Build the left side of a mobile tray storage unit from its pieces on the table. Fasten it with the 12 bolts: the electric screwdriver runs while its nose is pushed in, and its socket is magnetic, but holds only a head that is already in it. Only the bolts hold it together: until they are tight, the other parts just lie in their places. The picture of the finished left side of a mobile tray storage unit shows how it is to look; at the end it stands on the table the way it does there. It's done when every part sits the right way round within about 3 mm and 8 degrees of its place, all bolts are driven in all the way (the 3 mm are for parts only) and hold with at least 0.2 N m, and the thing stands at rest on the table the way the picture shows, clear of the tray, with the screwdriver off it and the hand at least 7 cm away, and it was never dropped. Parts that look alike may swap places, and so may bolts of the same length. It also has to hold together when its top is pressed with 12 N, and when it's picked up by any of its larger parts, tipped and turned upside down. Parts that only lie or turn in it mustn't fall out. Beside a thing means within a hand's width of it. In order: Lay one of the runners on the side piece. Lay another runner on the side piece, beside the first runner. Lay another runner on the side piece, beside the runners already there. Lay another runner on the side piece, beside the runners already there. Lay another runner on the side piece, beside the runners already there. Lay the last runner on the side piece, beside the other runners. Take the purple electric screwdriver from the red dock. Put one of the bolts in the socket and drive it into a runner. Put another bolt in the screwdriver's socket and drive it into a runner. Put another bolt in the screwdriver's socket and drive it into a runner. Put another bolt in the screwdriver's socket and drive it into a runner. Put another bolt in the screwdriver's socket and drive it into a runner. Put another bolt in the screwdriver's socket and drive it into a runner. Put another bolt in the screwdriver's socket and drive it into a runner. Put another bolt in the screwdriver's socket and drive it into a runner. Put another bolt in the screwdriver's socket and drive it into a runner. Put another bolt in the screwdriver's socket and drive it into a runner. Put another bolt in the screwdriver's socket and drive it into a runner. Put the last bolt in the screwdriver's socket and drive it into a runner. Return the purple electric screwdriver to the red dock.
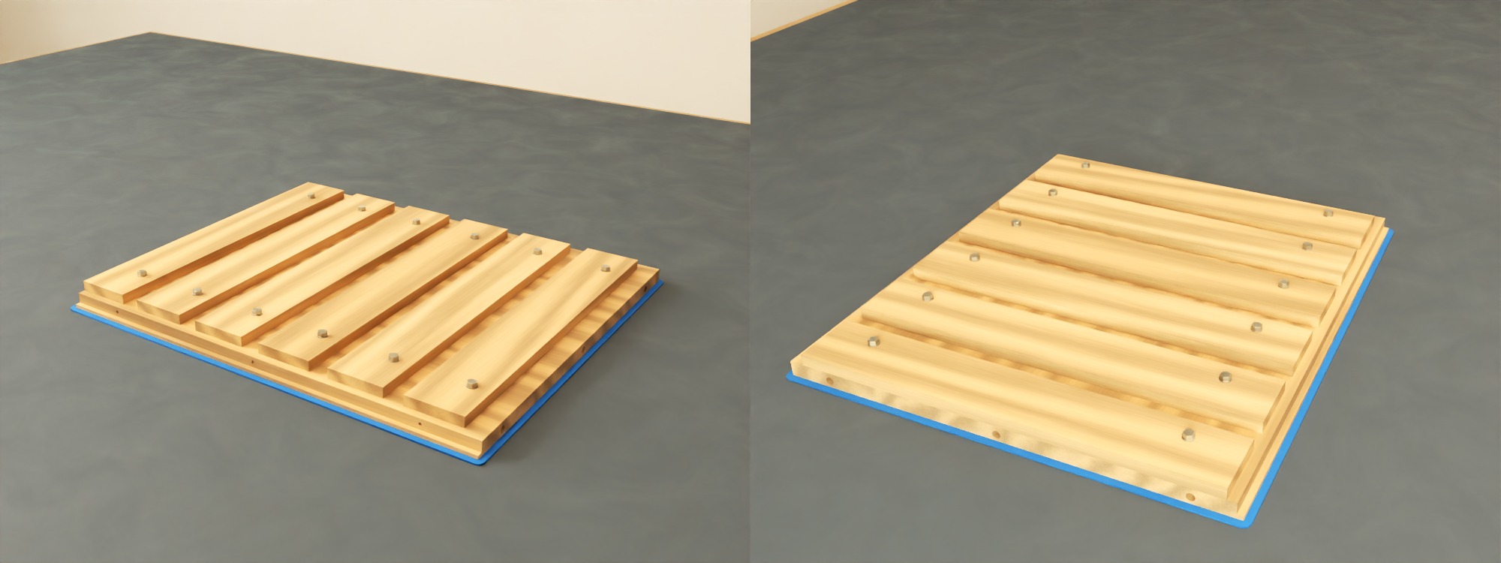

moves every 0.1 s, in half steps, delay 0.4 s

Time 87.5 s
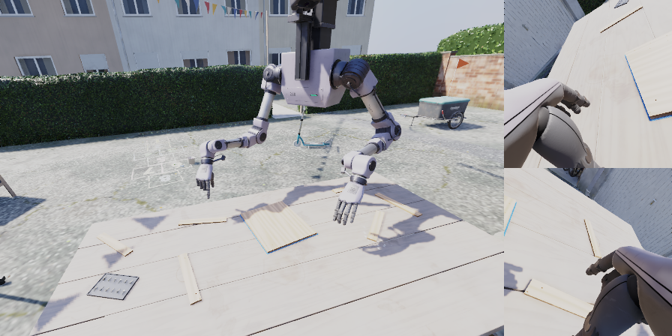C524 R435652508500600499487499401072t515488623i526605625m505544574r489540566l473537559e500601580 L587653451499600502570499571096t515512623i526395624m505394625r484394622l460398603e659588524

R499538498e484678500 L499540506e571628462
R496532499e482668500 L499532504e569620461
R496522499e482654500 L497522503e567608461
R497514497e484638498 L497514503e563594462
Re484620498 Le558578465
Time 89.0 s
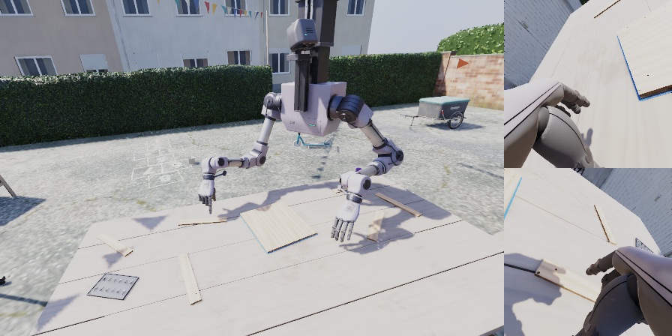C524 R434670508500600500488500401072t515488623i526605625m505544574r489540566l473537559e498633580 L587671451500600500569500572096t515512623i526395624m505394625r484394622l460398603e667615519

R497508489t500506501i499494501
R494516476t500509501i499491501
R491526463t500510500i499490500
R489534454t500510499i499490498
R488540450500498500500t500511494i499490494
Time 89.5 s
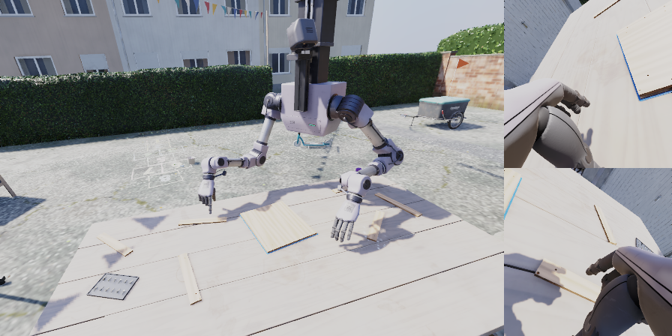C524 R434671507500600500488500401067t515491624i526602626m505544574r489540566l473537559e498632578 L587672451500600500569500572096t515512623i526395624m505394625r484394622l460398603e667615519

R489540454t500511489i499490489
R490534467t500511486i499490487
R495526480t500510496i499494499m500500499
R498518491t501516498i499485496m500500497r500500497l500500498
R500510498t501523494i498477490
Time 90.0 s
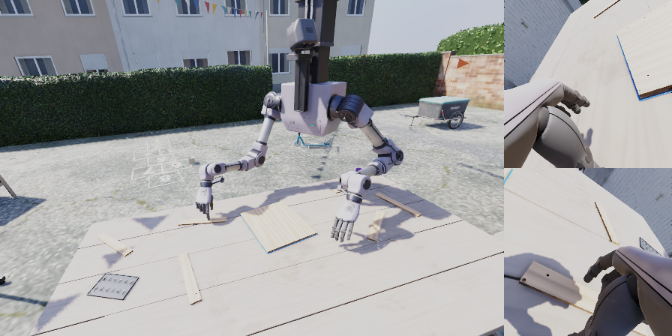C524 R431679497501600500489500401043t515506621i524586622m505544574r489540566l473537559e495628567 L587672451500600500569500572096t515512623i526395624m505394625r484394622l460398603e667615520

Rt502523490i498476485m500500497r500500497l500500497
Rt500495496i501506497m500500503r500500502l500500502
Rt500491497i501511498m500500503
Rt500490497i501513499
R500502500t500493499i501507500r500500501
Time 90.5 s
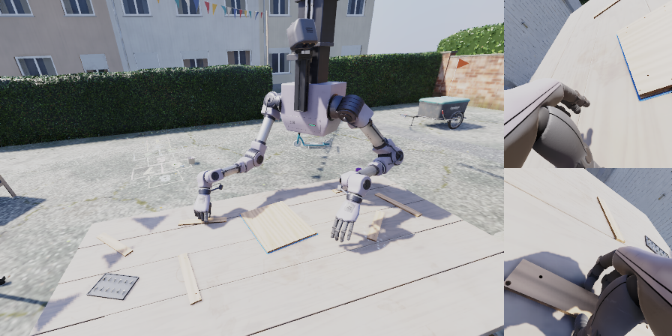C524 R430684493501600500489500401019t515522611i523568611m505544571r489540563l473537557e494627565 L587672451500600500569500572096t515512623i526395624m505394625r484394622l460398603e667615519

Rt500499500i500500501
R502506500t500501500
R500508502
R500508502
R498508501
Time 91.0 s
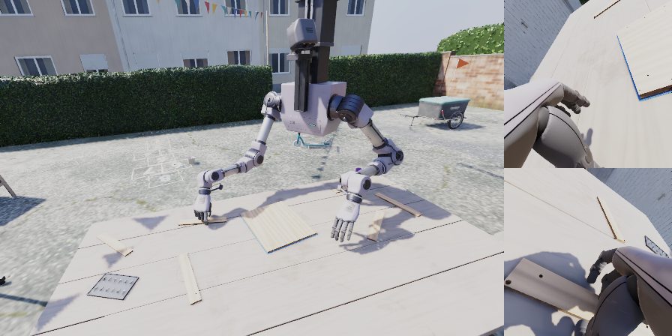C524 R430684493500600500489500401032t515514608i524579609m505544574r489540566l473537560e494627565 L587672451500600500569500572096t515512623i526395624m505394625r484394622l460398603e667615519

R498508500
R500508500
R501500502
R501498502
hold
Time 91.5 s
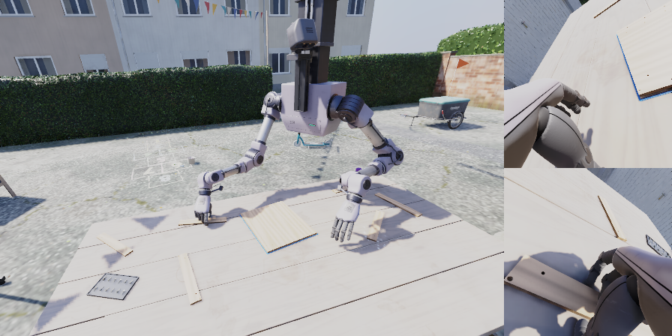C524 R430686493500600500489500401030t515515608i524577609m505544574r489540566l473537560e494627564 L587672451500600500569500572096t515512623i526395624m505394625r484394622l460398603e667615519

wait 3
Rt500503500i500497500
R500502500t501504499i500496499m500500499l500500499
Rt501509498i500492497m500500497r500500497l500500497
Rt501515497i499486495
Rt501517496i499485494m500500497r500500497l500500497
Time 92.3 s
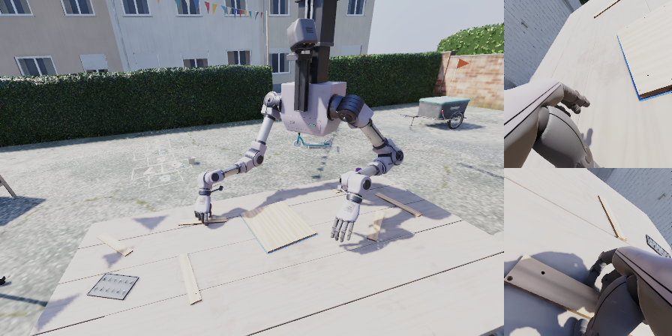C524 R430685493500600500489500401029t515516608i524576610m505544574r489540566l473537560e494627565 L587672451500600500569500572096t515512623i526395624m505394625r484394622l460398603e667615519

Ri499487496m500500497r500500497l500500498
Rt501515496i499486495m500500497l500500498
Rm500500497r500500497l500500498
R500500500m500500497r500501497l500501498
R500496500m500500497l500501498
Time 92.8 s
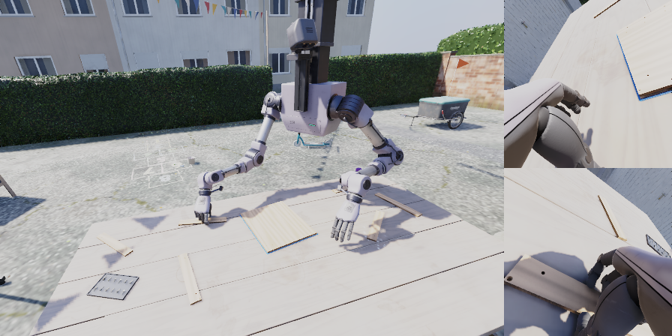C524 R430685493500600500489500401019t516523608i523571608m505544570r489540562l473538556e494627565 L587672451500600500569500572096t515512623i526395624m505394625r484394622l460398603e667615519

R500488500m500500497r500501497l500501498
R500480500m500500497r500501498l500501498
R500472500m500501498r500501498
R500462498m500501498r500501499l500501499
R499456498r500501499l500501499
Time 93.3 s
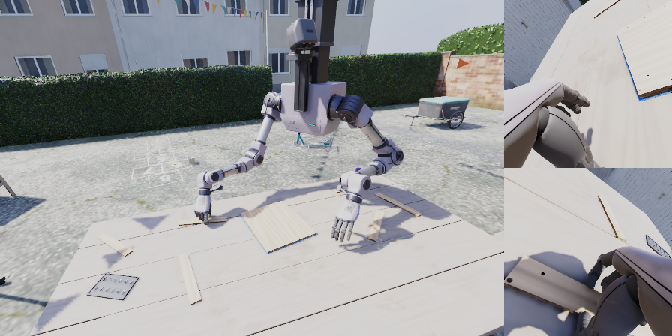C524 R430684493500600500489500401019t515524609i523570609m505544565r488541557l473539552e494627565 L587672451500600500569500572096t515512623i526395624m505394625r484394622l460398603e667615519

R500454500
R500456502
R500460502
R500470500t503515494
hold
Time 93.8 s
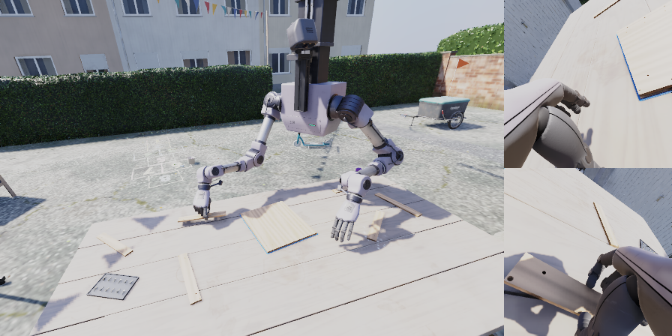C524 R430673493500600500489500401019t515524609i523570609m505545562r488543556l472540551e495627565 L587672451500600500569500572096t515512623i526395624m505394625r484394622l460398603e667615519

R500498500
hold
hold
hold
hold
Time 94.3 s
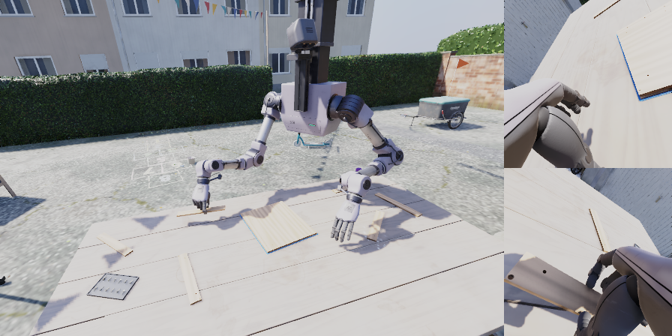C524 R430669493500600500489500401019t515524609i523571609m505545562r488543556l472540551e494627565 L587672451500600500569500572096t515512623i526395624m505394625r484394622l460398603e667615519

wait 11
Lm500505500r500501500
Lm500529496r502518501l501505503
Lm500553477r504548490l507532506
Li500501500m500553460r505562461l512559488
Lm500532455r503544449l511556462
Lr501518461l505530452
Li500499500m500501489r500502480l501506468
Lm500500497r500500492l500500490
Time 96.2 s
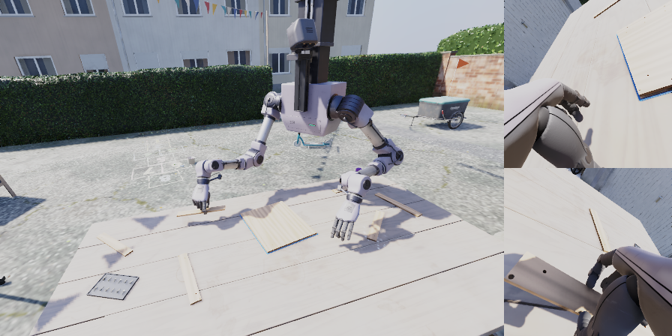C524 R430669493500600500489500401019t515524609i523571609m505545562r488543556l472540551e494627565 L587672451500600500569500572081t515512623i526395624m505436613r487429618l465418610e667615519

Lr500500495l500500497
Ll500500498
hold
hold
hold
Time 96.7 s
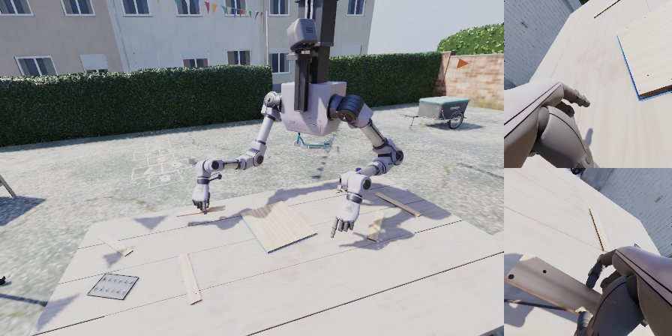C524 R430669493500600500489500401019t515524609i523571609m505545562r488543556l472540551e494627565 L587672451500600500569500572072t515512623i526395624m505456575r489460567l473463562e667615519

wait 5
Rt503515494
hold
hold
R500498498 L498498500t500498501i500502501
R503492497499500498500 L492492498501500502500t500495501i499505501
R506486491498502493500 L483482494505500505500t500492501i499508501
R508478485495504488500 L468470488508498510500t500490501i499510500
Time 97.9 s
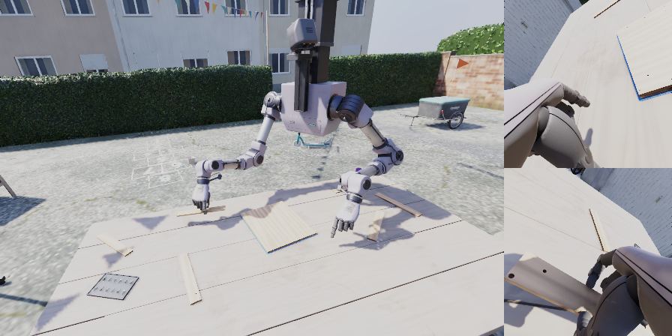C524 R430669493500600500489500401019t516524609i523571609m505545562r488543556l472540551e494627565 L587672451500600500569500572072t515512623i526395625m505456575r489460566l473463559e667615519

R509470480494504484500 L452460484513498515500t500489501i499510500
R512462476493504480500 L436450484516498520500t500491501i499510496
R518458469490506475500 L426442482519498523500t500495499i499510491
R523454464489508469500 L416442480522496526500t500498496i500510487
R526450461488508466500 L415446479522496526500t500495492i500504493
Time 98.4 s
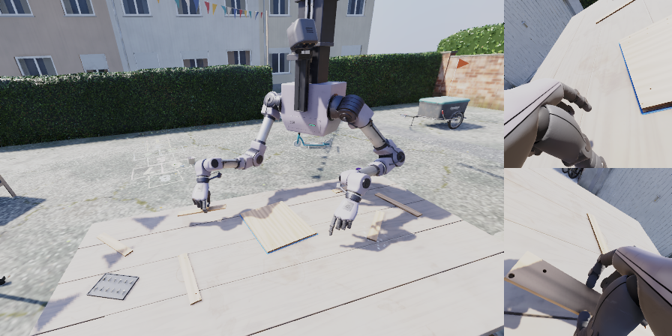C524 R432663490509599496486498401019t516524609i523571609m505545562r488543556l472540551e493626564 L579665449491599507569501573051t515499626i525409626m505456575r489460566l473463559e666616513

R528452460486508464500 L413450479522498526500t500492488i500503493
R530456460485508461500 L415452479522498526500t500491486i500502496
R535460457483510459500 L413458477522496528500t500491499i499508497m500501498r500500499l500500499
R536460455483510459500 L409464476524496528500t501485500i499515494m500500497r500500497l500500498
R539460452484510457500 L404468479523496530500t501481499i498518492m500500497l500500497
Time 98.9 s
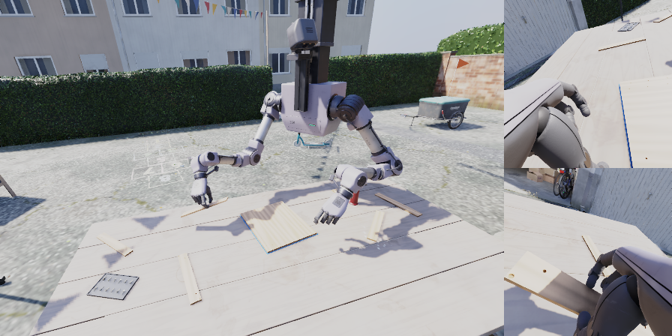C524 R440651480536592484478492403019t516524609i523570609m505545562r488543556l472540551e489622561 L556651445469592526566501575035t515489616i524421612m505456575r489460566l473463559e654624500

R537462449484510457500 L406468479523496530500t500504495i501494501m500500501r500500501l500500501
R537470449484510457500 L406474479524496528500i501487504
R539474452484510457500 L404478479524496528500t499513497
R537478451484510457500 L402482478523496530500
R539484452484512457500 L402484478523496530500
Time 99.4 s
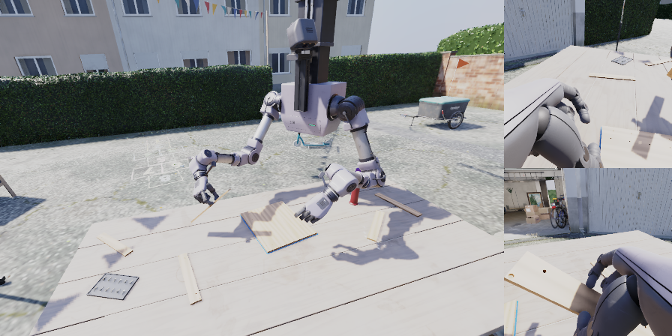C524 R449641468562572469467488406019t516524609i523570609m505545562r488543556l472540551e488620558 L534642441449576541564501577011t516472612i523436605m505456572r489460564l473463557e631632494

R540488452484512457500 L402490478524496528500
R542492453484512455500 L400496478523494530500
R540496454484510457500 L404504479524494528500
R540500454483510459500 L408512480522494528500
R537504458485510461500 L417514486519496523500
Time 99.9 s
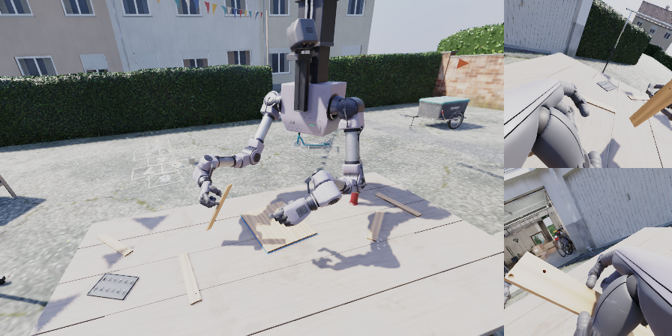C524 R460635454580538454454490412019t516524609i523570609m505545562r488543556l472540551e491620554 L508636436432549554562500579030t515485609i524423610m505456574r489460566l473462559e606635491

R532508461488510466500 L428516493514496518500
R527510467491508471500 L444514501510496511500
R524508471492506475500 L459512507507496506500
R517508480494504482500 L478508507501498502500
R514508485495504488500i499486495 L488508507
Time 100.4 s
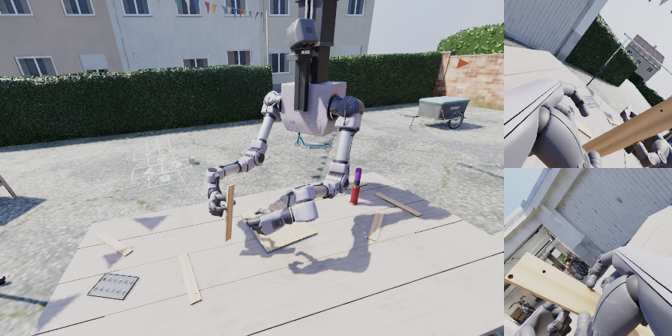C524 R470633442583501444444497417019t516524609i523570609m505545562r488543556l472540551e496620550 L484637433422522559560498580030t515485609i524423610m505456574r489460566l473462559e588632488

R506504493498502493500 L495506503
hold
Ri499485494
R500500500
hold
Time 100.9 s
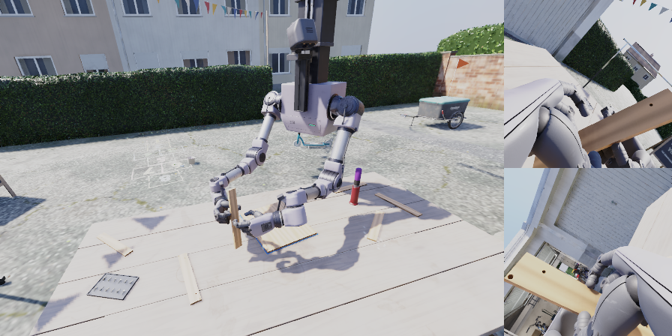C524 R474635437580485441441501419019t516524609i523571609m505545562r488543556l472540551e496618547 L478639435421518558559498581030t515485609i524423610m505456574r489460566l473462559e583631490

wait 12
L498500500
L496502499
L492502500
L487504501498500500500
L483504502
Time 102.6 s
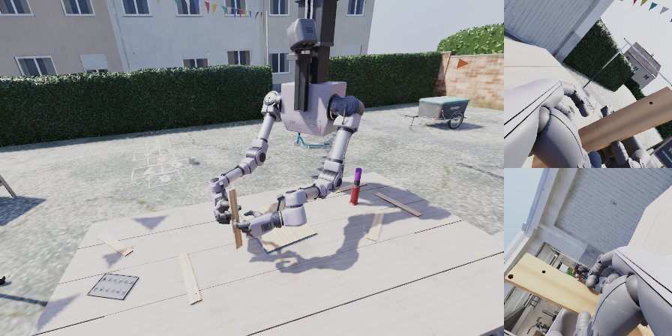C524 R474635437580485441441501419019t516524609i523571610m505545562r488543556l472540551e496618547 L478639434421518558559498581030t515485609i524423610m505456574r489460566l473462559e583631490

L482506506
L484504506
L488504507
L490502506
hold
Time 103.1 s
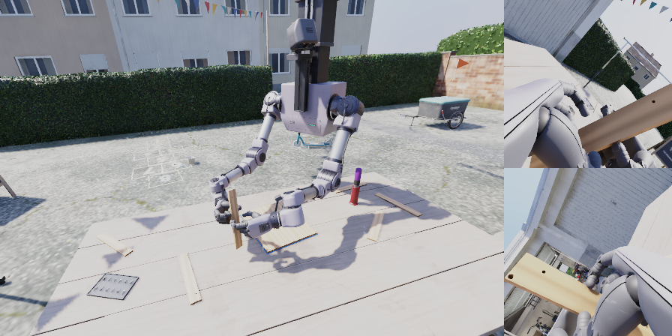C524 R474635437580485441441501419019t516524609i523571610m505545562r488543556l472540551e497618547 L475640435421519558559498581030t515485609i524423610m505456574r489460566l473462559e580630490

L498500501
Lt500499500i500501500
Lt500495500i499505500
hold
hold
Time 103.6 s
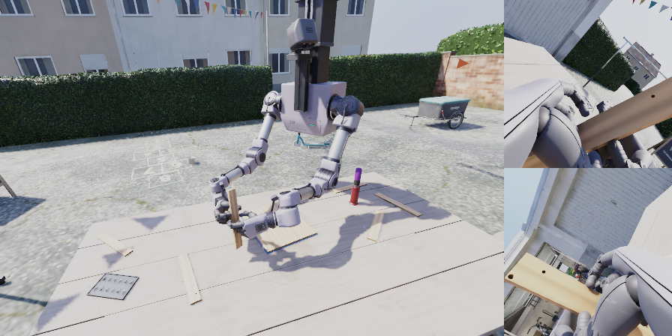C524 R474635437580485441441501419019t516524609i523571610m505545562r488543556l472540551e496618547 L472641436421519558559498581030t515485609i524423610m505456574r489460566l473462559e578629490

Lt500498499
Ri499485493 Lt501496499i500503499m500500497r500500498l500500498
Lr500500497
Lt500495499i500503499m500500497r500500497l500500497
Li500503499m500500497r500500497
Lm500500497r500500497l500500498
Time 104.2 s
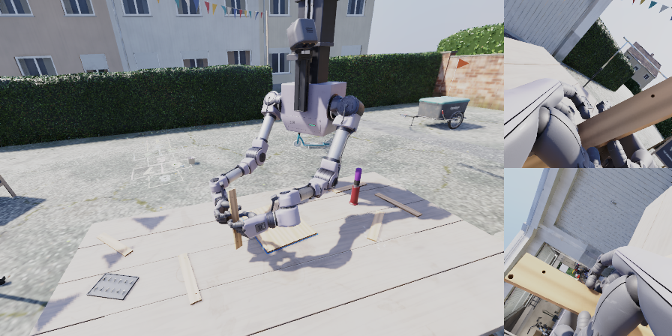C524 R474634437580485441441501419019t516524609i523571610m505545562r488543556l472540551e496618547 L472641436421519558559498581023t515480608i523428609m505456574r489460565l473462559e578629491

Lm500500497l500500498
Lt501496499m500500497r500500497l500500498
Lm500500497r500499498l500500498
Lr500499498l500499498
Lm500499498r500499499
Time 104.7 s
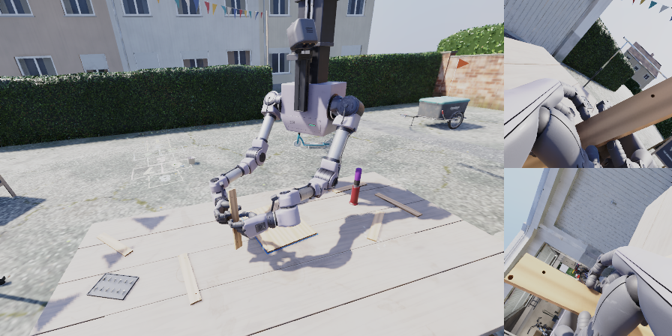C524 R474634437580485441441501419019t516524609i523571609m505545562r488543556l472540551e496618547 L472641436421519558559498581020t515479608i523430609m505456568r489460560l473462555e578629491

Lr500499499
Ll500499499
Rt503513495i499487494 L498500500t501492499i500505499
Rt503511495i499488495 Lt501489497i499509497l500499499
Ri499489495 Lm500500499r500499499
Rt503509497i499490496 Lt501488497i499509497l500499499
Rt501505498i499495498 Lr500499499
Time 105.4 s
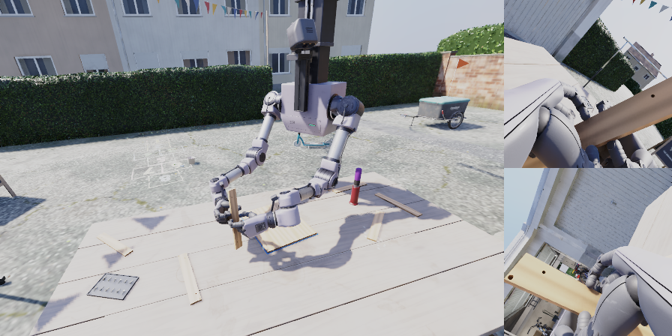C524 R474634437580485441441501419019t516524609i523571609m505545562r488543556l472540551e496618547 L472641436421519558559498581021t515478608i523430609m505455565r488458558l473461552e578629491

Rt500500501i500500501 Lm500500499r500500499
Rt500499500i500501500
hold
Rt500498500i500501500 Lt503488497
Rt500498500i500502500
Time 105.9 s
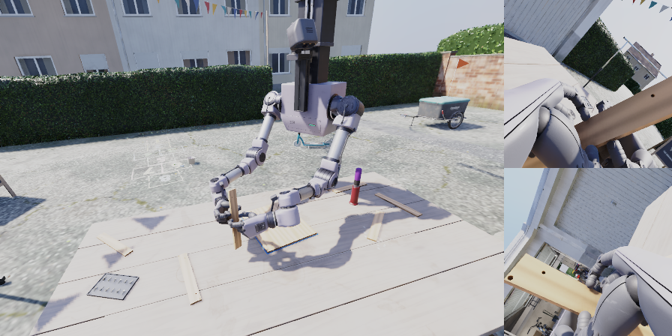C524 R474634437580485441441501419019t515524608i523571610m505545562r488543556l472540551e496618547 L472641436420519558558498581020t515478608i523431609m505455563r488457556l472460551e578629491

Rt500494500i500506500m500500501r500499501l500500501 Li499510496
Rt500493500i501507500m500499505r500499505l500499504
Ri500504500m500499506r500499505l501497505
Rm500500506r500499505l501498506
Ri500499500m500500506r500499505
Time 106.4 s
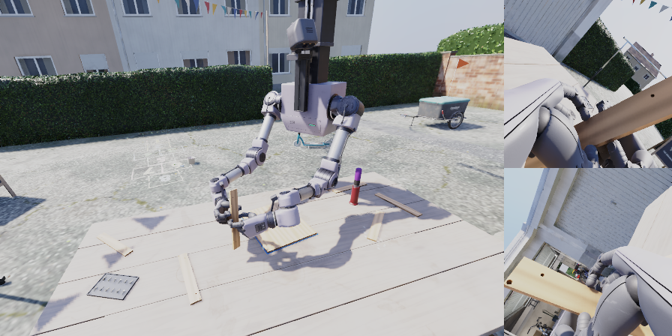C524 R474635437580485441441501419024t515521609i523575610m505545562r488543556l472540551e496618547 L472641436421519558559498581019t515477608i523430609m505455563r488457556l472460551e578629491

Rm500500505r500499505l500500503
R498500501i500499500m500499504r500499504l500500502
R495500503m500500502
R492502508
R486502513
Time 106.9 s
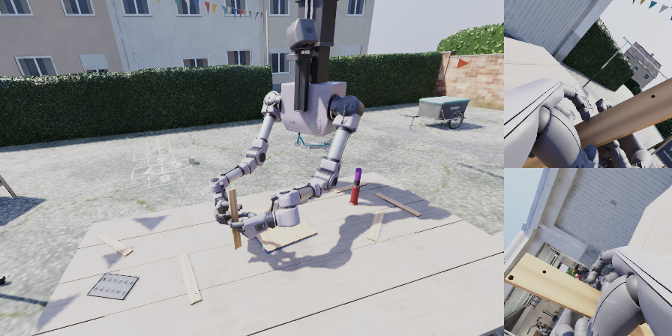C524 R474635437580485441441501419030t515516609i524578610m505544572r489541564l473538558e497618547 L472641436421519558559498581019t515477609i523430609m505455563r488457556l472460551e578629491

R479506526
R474508539
R470510548
R469508550
R473506543
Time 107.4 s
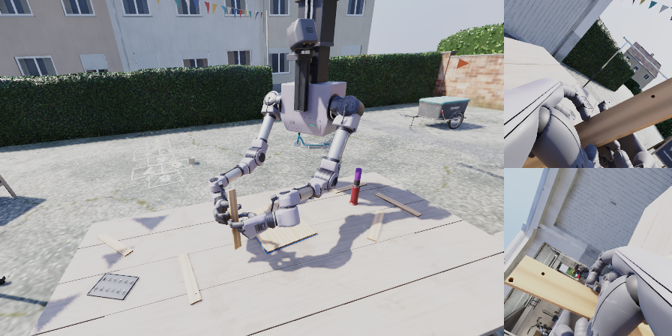C524 R471635440580485441441501419030t515516609i524578610m505544574r489540566l473538559e495619549 L472641436421519558559498581019t515477609i523430609m505455563r488457556l472460551e578629491

R479504534
R489502520
Lt503488496
hold
hold
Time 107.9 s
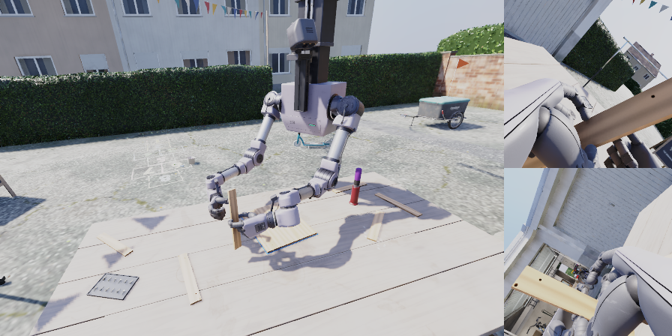C524 R465637451580485441441501419030t515516609i524578610m505544574r489540566l473538559e493623558 L472641436421519558559498581019t515477609i523430609m505455563r488457556l472460551e578629491

hold
hold
hold
hold
hold
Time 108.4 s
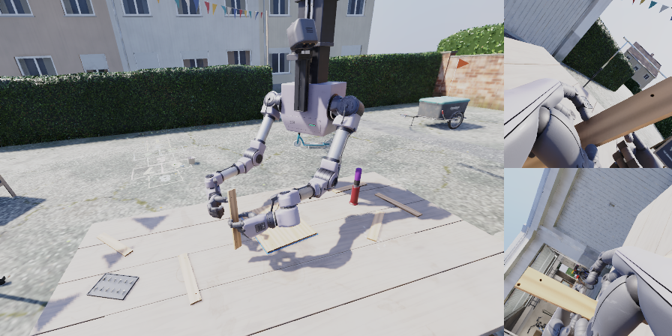C524 R464637452580485441441501419030t515516609i524578610m505544574r489540566l473538559e493623558 L472641436421519558559498581019t515477608i523430609m505455563r488457556l472460551e578629491

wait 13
L504502501498502500500
L512504501492506500500
L526508504485512501500
L543514508478522499500
L557522510467530498500
L571526513459538498500
L579530515455542497500
L581530516453544497500
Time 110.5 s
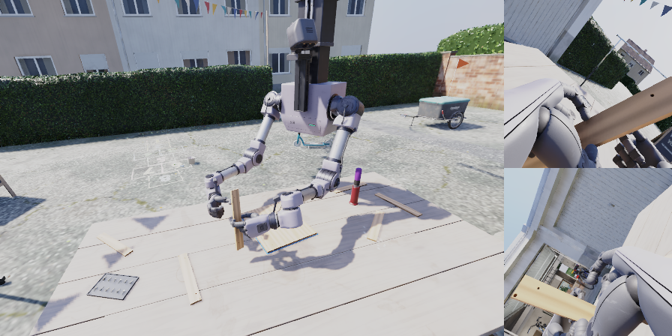C524 R464637452580485441441501419030t515516609i524578610m505544574r489540566l473538559e493623558 L477643437426525562565506576019t515477608i523430609m505455563r488457556l472460551e582630488

L580530518453544499500
L582532520451546498500
L581534522453544497500
L581536522453544497500
L583534522453544497500
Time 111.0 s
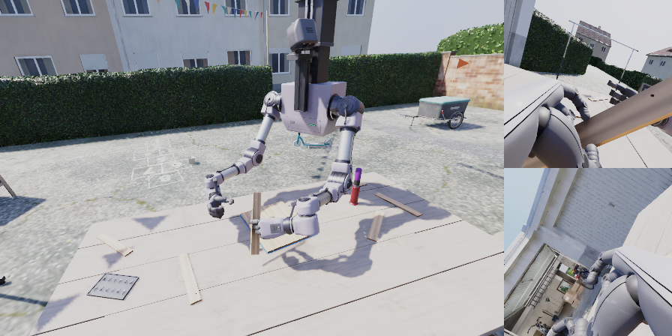C524 R464637452580485441441501419030t515516609i524578610m505544574r489540566l473538559e493623558 L497651441450553569587529541019t515477608i523430609m505455563r488457556l472460551e593629480

L586532525451546496500
L586530525453546497500
L588532528451546496500
L584534529453544497500
L586536529453544497500t502489497
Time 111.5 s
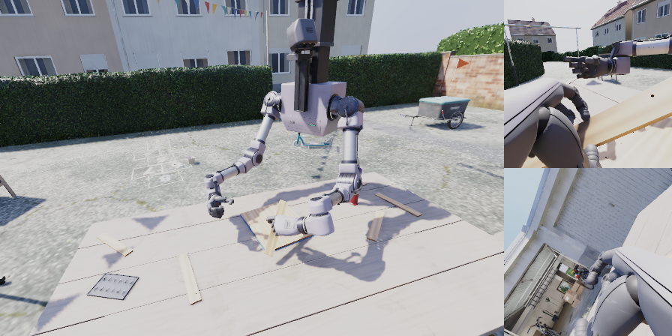C524 R464637452580485441441501419030t515516609i524578610m505544574r489540566l473538559e493623558 L522662447478583551593534486019t516477608i523430609m505455563r488457556l472460551e603630479

L580534526455542497500
L570530523460538496500
L555524518468530496500
L538518513478520497500
L525510508486512499500
